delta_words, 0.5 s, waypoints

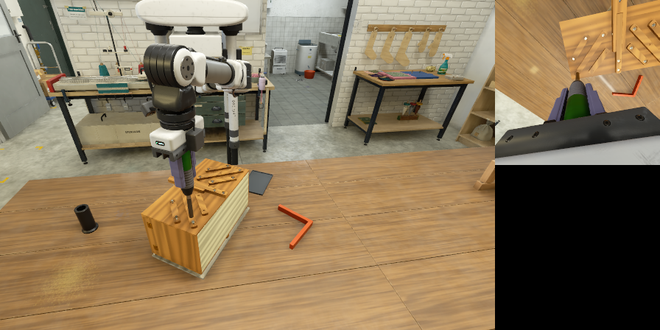R -127 308 435, 0 100 0, 36 0 93, 31. Base. Camera 1380, 1 54 84, 100 -2 0

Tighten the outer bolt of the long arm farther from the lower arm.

R right 3 down 14 near 2 tipaway 0 close 31 B500500500
